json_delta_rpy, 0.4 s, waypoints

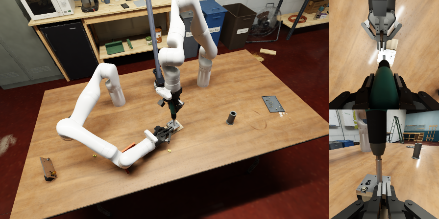R 444 -52 63, -47 86 -18, 88 48 0, 6. L 411 -17 219, 0 1 -100, -86 -50 -1, 36. Camera 1001 -186 923, -64 13 -76, 26 96 -5

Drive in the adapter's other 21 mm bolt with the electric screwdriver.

{"right": {"position": {"x": -0.9, "y": 0.3, "z": -4.9}, "rotation": {"roll": -0.5, "pitch": -0.2, "yaw": 0.0}, "grip": 0.10}, "left": {"position": {"x": 0.0, "y": 0.0, "z": 0.9}, "rotation": {"roll": -0.4, "pitch": -0.1, "yaw": 0.0}, "grip": 0.00}}
